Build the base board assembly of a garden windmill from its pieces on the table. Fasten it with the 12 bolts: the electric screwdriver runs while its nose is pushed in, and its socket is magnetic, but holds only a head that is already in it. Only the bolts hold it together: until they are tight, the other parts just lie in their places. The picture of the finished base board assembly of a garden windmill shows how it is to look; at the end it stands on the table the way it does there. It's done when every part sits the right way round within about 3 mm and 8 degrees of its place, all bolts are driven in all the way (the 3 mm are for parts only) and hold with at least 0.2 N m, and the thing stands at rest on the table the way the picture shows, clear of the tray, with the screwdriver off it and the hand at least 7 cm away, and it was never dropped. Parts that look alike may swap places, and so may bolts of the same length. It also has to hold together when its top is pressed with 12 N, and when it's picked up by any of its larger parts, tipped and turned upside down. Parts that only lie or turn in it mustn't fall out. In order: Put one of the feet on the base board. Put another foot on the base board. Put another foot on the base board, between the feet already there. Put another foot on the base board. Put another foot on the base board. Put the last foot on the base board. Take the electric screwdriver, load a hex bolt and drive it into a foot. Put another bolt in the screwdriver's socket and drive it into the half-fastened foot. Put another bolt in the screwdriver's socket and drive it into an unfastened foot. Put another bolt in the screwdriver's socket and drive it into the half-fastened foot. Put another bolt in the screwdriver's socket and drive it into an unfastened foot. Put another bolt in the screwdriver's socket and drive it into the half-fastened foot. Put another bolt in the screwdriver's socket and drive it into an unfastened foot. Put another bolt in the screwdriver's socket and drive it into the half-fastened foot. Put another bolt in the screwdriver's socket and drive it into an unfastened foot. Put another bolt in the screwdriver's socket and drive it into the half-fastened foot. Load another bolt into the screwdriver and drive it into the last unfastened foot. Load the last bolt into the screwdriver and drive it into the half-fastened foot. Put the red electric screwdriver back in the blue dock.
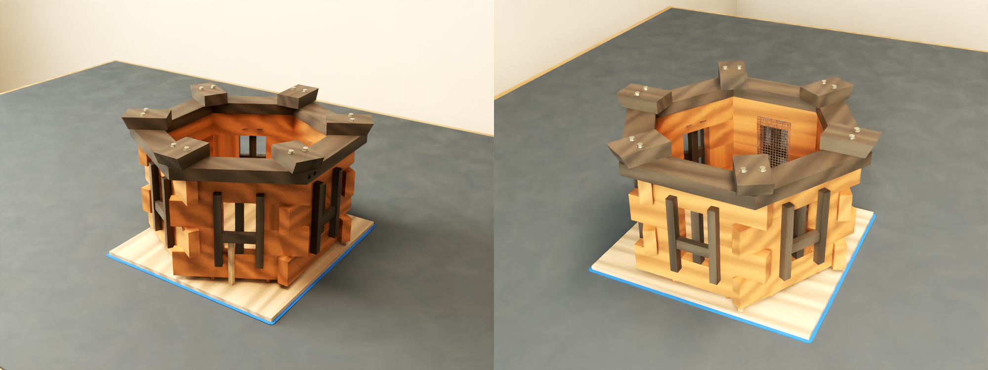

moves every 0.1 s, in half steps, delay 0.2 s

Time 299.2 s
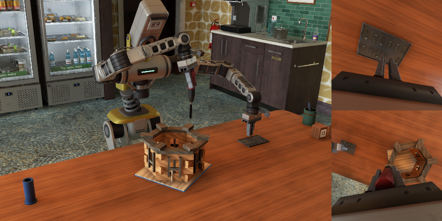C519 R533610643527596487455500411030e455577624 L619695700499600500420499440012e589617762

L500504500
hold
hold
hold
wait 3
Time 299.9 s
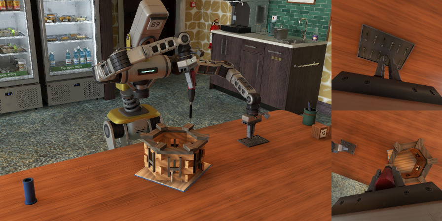C519 R533610643527596487455500411030e455577624 L619697701500600500419500441012e589617762

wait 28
R500500500 L500502500
R500506500 L502508499500498500500
R500510500 L502516499500496500500
R500510500 L502518499500494500500
R498510501 L502516499
R498508501 L500512500500498500500
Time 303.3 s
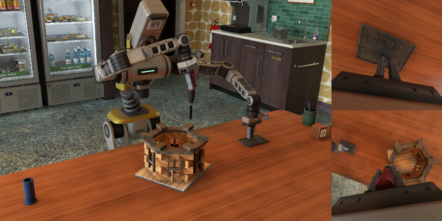C519 R534612643527596487455500410030e455578623 L620700701500600500421500439012e589618761

R500506500500502500500 L500510500
R500504500500508500500 L500510500
R500502500500514500500 L500508500
R500500500500516500500
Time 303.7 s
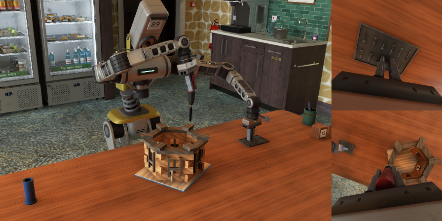C519 R533614643526596487454500411030e455579623 L620702701500600500422500438012e590619760

R500500500500516500500
R499500498500514500500
R499500498500514500500
R500498500500516500500
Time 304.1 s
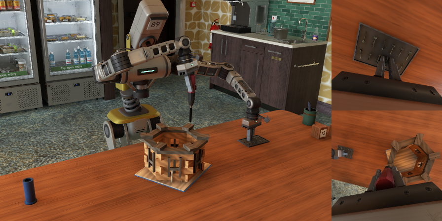C519 R533615643525595484444500417030e455578624 L620703701500600500422500438012e590620760

R501498502500516500500
R499498503500516500500
R498498501500516500500
R497498499500514500500
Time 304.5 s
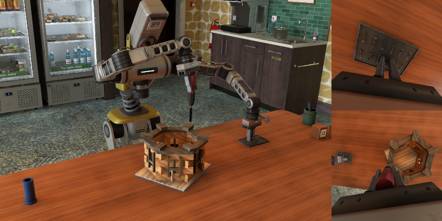C519 R533615643522596481434500425030e456577625 L620703701500600500422500438012e590620760

R498500496500514500500
R499502498500516500500
R500502500500514500500
hold
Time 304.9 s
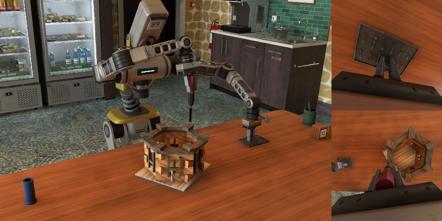C519 R533615642520595478426500433030e457576625 L620703701500600500422500438012e590620760

R502498499500502500500
hold
hold
hold
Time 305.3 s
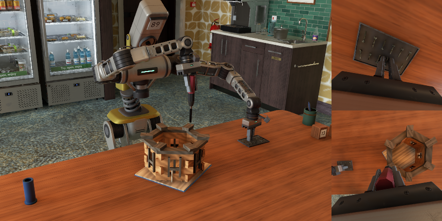C519 R533615642519596477423500437030e458576626 L620703701500600500422500438012e590620760

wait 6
L500504500500500500488
R500504500
R500514500
R501516502
R501510502
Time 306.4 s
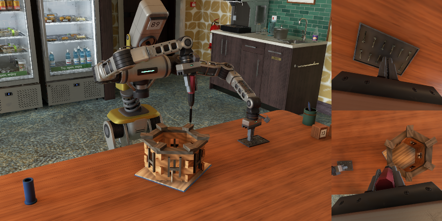C519 R533616642519595477423500437030e458576626 L620703700500600500422500438002e590620760

R501506502
R500506500
R500510500
R500516500501500502500
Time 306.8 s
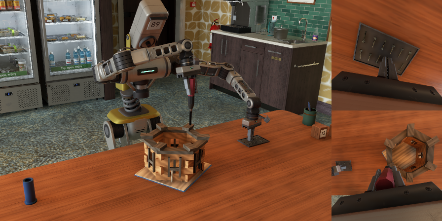C519 R533619643519595477423500437030e458577625 L620703700500600500422500438002e590620760

hold
R503512501
hold
R500510500
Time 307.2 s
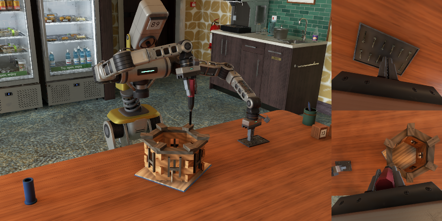C519 R533619643519595477423500437030e458578625 L620703700500600500422500438002e590620759

hold
hold
hold
L501498502
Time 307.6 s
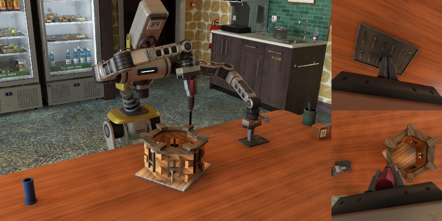C519 R533620643519595477423500437030e458578625 L620703700500600500422500438002e590620759

L500494500
R500510500 L498482496498496501500
L493470494499494503500
R500510500 L483462488496486506500
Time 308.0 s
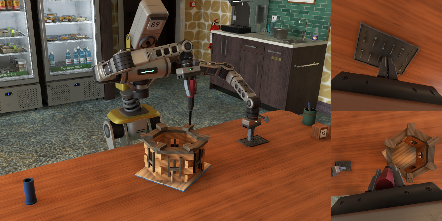C519 R533620643519595477423500437030e458578625 L620702701500600500422500438002e590619760

L472458478494474511500
L462454465494464516500
R500510500 L451454456492456521500
L444458451491452524500
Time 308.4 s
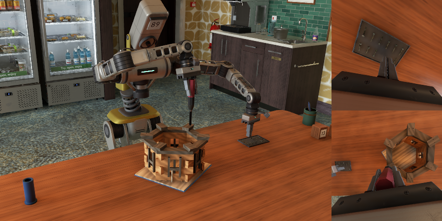C519 R533620643519595477423500437030e458578625 L616694698496600497430495429002e589617762

R500510500 L442460450494450525500
L441462448496450526500
L441462448497450528500
L441462448498452529500
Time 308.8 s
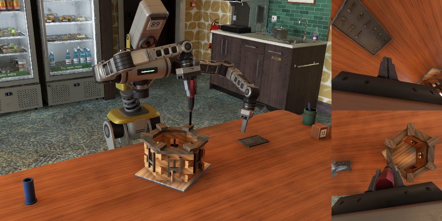C519 R533620643519595477423500437030e458578625 L604684687482597487461481410002e590616761

R500510500 L439464449501454530500e504496485
L438466447502454532500
L436466448504454533500
L437466450507454534500
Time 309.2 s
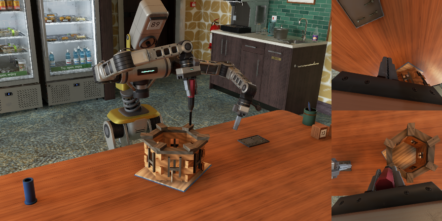C519 R533620643519595477423500437030e458578625 L591676676468592477501476403002e590616758

R500510500 L439466449508456536500
L445470453507462534500
L453472460507468530500
L465478472506476522500
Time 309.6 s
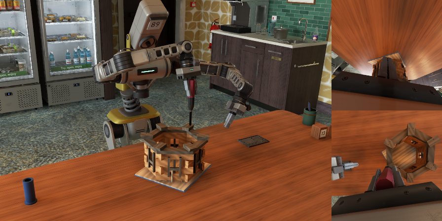C519 R533620643519595477423500437030e458578625 L577668665454583468540487409002e591618754

R500510500 L478486481504484514500
L491494491502492508500
L498498496
hold
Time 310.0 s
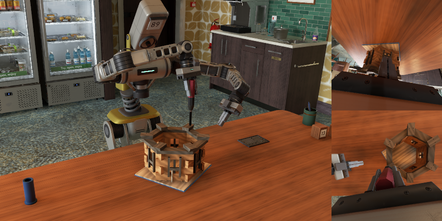C519 R533620643519595477423500437030e458578625 L568663658447576462557499418002e591619751

R500510500
hold
hold
hold
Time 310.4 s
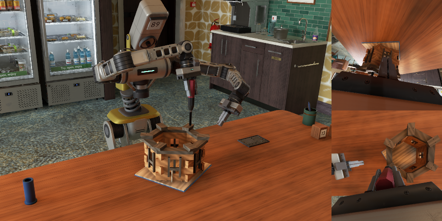C519 R533620643519596477423500437030e458578625 L568663658447575461558500419002e591619751

R500510500
hold
hold
hold
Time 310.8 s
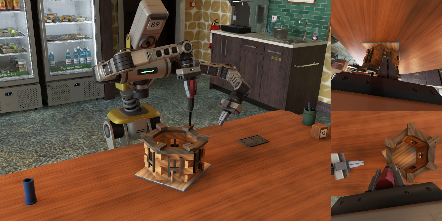C519 R533620643519596477423500437030e458578625 L568663658447575461558500419002e591619751

R500510500
hold
hold
hold
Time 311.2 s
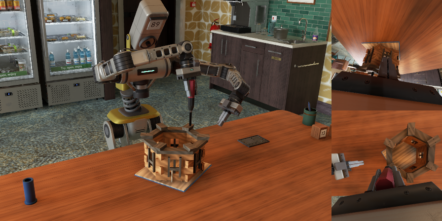C519 R533621643519596477423500437030e458578625 L568663658447575461558500419002e591619751

R500510500
hold
hold
R500510500
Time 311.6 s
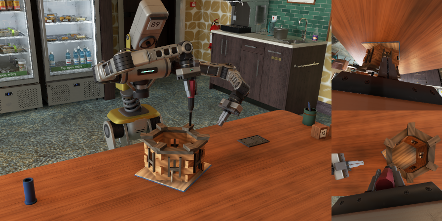C519 R533621643519596477423500437030e458578625 L568663658447575461558500419002e591619751

hold
R500510500
hold
R500510500
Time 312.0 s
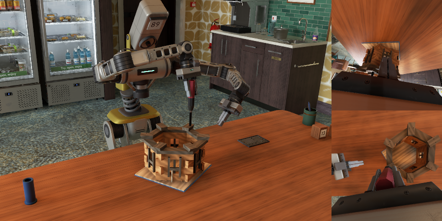C519 R533621643519596477423500437030e458578625 L568663658447575461558500419002e591619751

hold
R500510500
hold
R500510500
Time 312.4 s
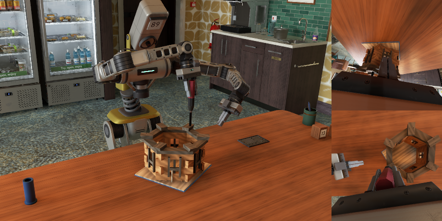C519 R533621643519596477423500437030e458579625 L568663658447575461558500419002e591619751

hold
R500510500
hold
hold
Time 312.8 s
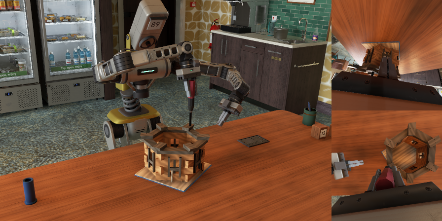C519 R533621643519596477423500436030e458579625 L568663658447575461558500419002e591619751

R500510500
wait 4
R500506500
R500502500
R500494500502500499500
R500486500503502497500
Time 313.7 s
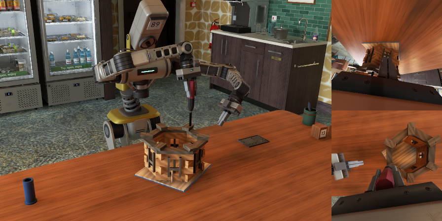C519 R533621643519596477423500437030e458579625 L568663658447575461558500419002e591619751

R503478497507504492500
R506472495514506483500
R508484490521512475500
R512498483527516468500
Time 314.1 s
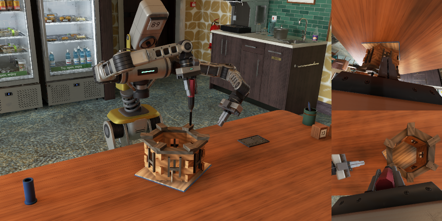C519 R533618642521596479422504438030e457578624 L568663658447575462558500419002e591619751

R514510483530516464500
R515520484534516464500e447552465
R518532487535516466500
R522538490533514467500
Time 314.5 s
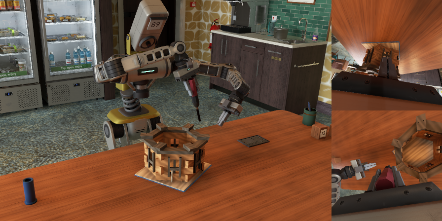C519 R536618639542591494420533450030e448585617 L568663658447575461558500419002e591619751

R522540494529512471500
R521538502523508478500
R518530505514504487500
R514520507508502494500
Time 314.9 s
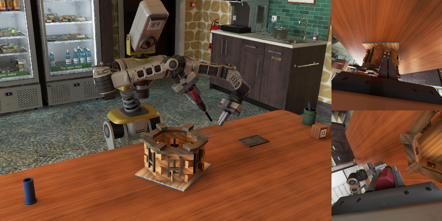C519 R540626637563577510428562470030e438599612 L568663658447575462558500419002e591619751

R510512507
R504506505
R501502502499500498500 L500498500
Le500492500
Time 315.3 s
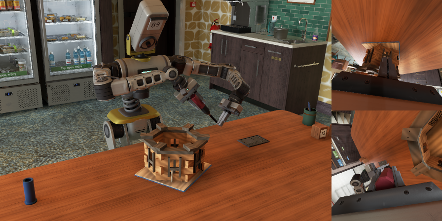C519 R544631638568572514431569477030e438605612 L568663658447575462558500419002e591619751

hold
hold
hold
hold
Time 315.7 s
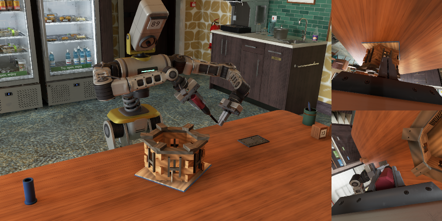C519 R544632638568572513432569477030e438605612 L568663658447575461558500419002e591618751

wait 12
L497500499
L497498497
L495496498
R498498501502502499500 L495494498
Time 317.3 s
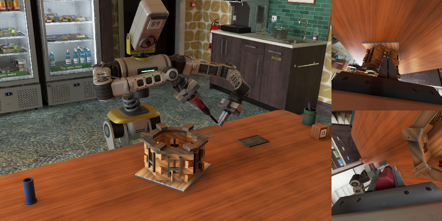C519 R544632638568572513432569477030e438605612 L568663658447575462558500419002e591618751

R498498501509510505500 L498494496499498498500
R498500501516518510500 L498496496
R500500500519522513500 L497498499497498499500
R498500501519522513500 L496500500497496499500
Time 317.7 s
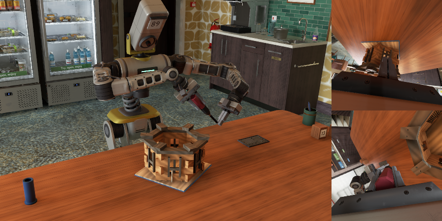C519 R544632638567573513429568484030e438605612 L567662657448576461559499419002e591618750

R498500501519522513500 L496498500497496499500
R499500503518524511500 L498496501497498499500
R499502503518524511500 L501496502497498499500
R498502501517520512500 L500496500
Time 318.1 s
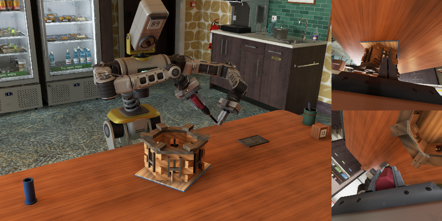C519 R543632638561578513421561506030e441603612 L567662657450576459561497421002e591617752

R500500500504504505500 L499498498
R503500501490488492500 L499500498
R503500501483478486500 L499500498501502502500
R502498499483476486500 L497500499502504504500
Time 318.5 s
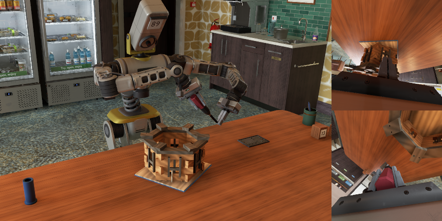C519 R543632638558580513419556516030e443602613 L567662657450576458561496421002e591617752

R503498501483476486500
R503498501483476486500 L497498499501502502500
R502496504483476486500 L497498499503504501500
R502498504483478486500
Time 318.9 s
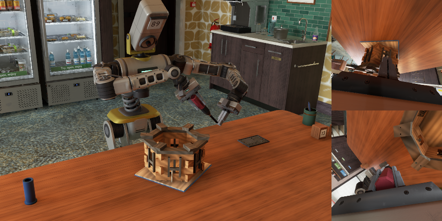C519 R544632638564576513424565494030e440604612 L567662657448575459560498420002e591618751

R503498503482478484500 L499498498501502502500
R503498501483476486500 L497498499502502504500
R503498501483476486500 L497498499502504504500
R501498502483476486500
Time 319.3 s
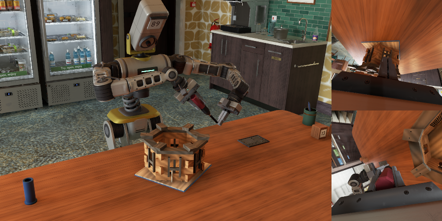C519 R544632638570571513435570471030e438606611 L567662657447576462558500419002e591618750

R501496502483476486500 L500498500503502501500
R501496502483476486500 L500498500503502501500
R502496504483478486500 L500500500501502502500
R502498504483478486500 L500500500501502502500
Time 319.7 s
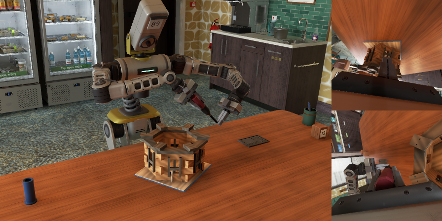C519 R544631638574565517449570451030e435608611 L567662657445576464556502418001e592618749

R501496502483476486500 L498500501503504503500
R501496502483476486500
R501498502483476486500 L500500500503502501500
R499498503483478486500 L500500500503502501500
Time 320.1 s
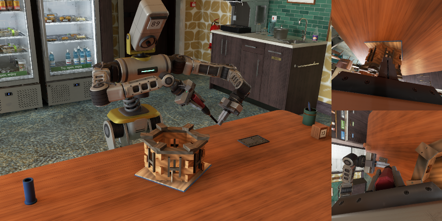C519 R545631638577560521466566433030e434611611 L567662657443575467555504416001e592618747

R499498503489486490500 L500500500501502502500
hold
hold
R500498500
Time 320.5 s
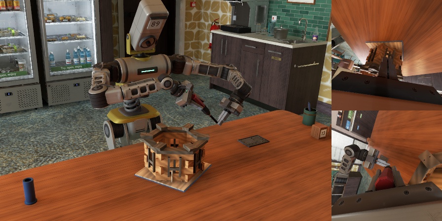C519 R545631639579557525481561423030e432613611 L567662657442575469553506416002e592619746

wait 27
L499502498500500500514
L500502500500500500510
L500500500
hold
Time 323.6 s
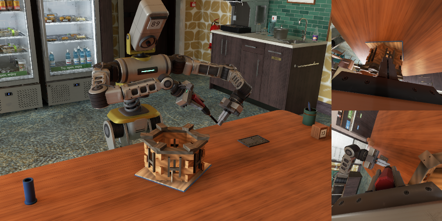C519 R545631639578557525480561423030e432613611 L567662657442575468553506416015e592619746

R500498500
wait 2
L503494503
R498496501500500500500 L510490507499502498500
R496492500499500503500 L522490514497506495500
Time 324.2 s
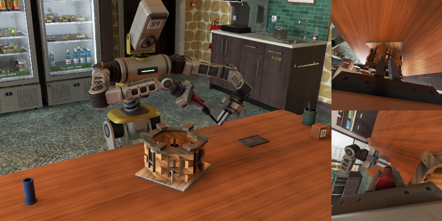C519 R545631639579557525481561423030e432613611 L567662657442575469553506416012e592619746

R491484500496500506500 L533492524495512489500
R487468501491500513500 L545498536489522481500
R480450505485502520500 L555506543487532475500
R473438508481502531500 L559518548487538471500
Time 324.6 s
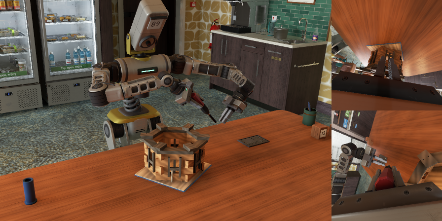C519 R543628639576561524478558422030e432611611 L573660661445578470547500412012e592618748

R468434512475502538500 L560526549487542466500
R467436515471504542500 L560530549487546466500
R466446518469504543500 L563532550489546467500
R469464519472504539500 L561534551490548469500
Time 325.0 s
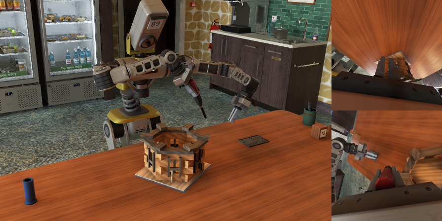C519 R537615641558581511465537414030e438594613 L586664671456586476517482403012e591616753

R473480517476504535500 L560536549493548470500
R480494514481502526500e529458535 L557540548496550471500
R486504508486502517500 L557540548496550473500e498494514
R493506503493500510500 L555542547497550475500
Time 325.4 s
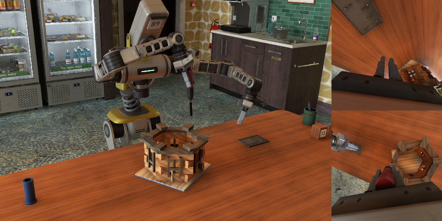C519 R531608645532594492456507411030e449577621 L600672682469594484476476406012e590615758

R499506503499500503500 L555542547499552474500
L553548548502552475500
L553546544503550477500
L550548541505548478500
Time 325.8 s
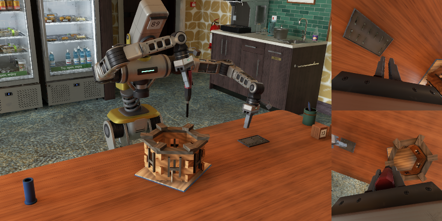C519 R530610646526596487455501411030e451573624 L612682693483598492438483424012e590615761

L543548537506544480500
R498498501498500501500 L532542527504534485500
L522536519503524492500
R500498500 L510524508502514495500
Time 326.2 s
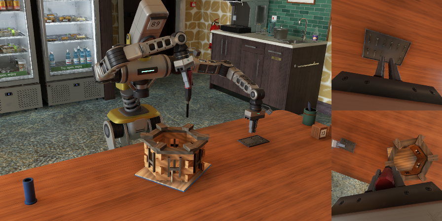C519 R530610646527596487455501411030e451573624 L622692702497600499414497450012e589616762

L503514503
L500506500
hold
hold
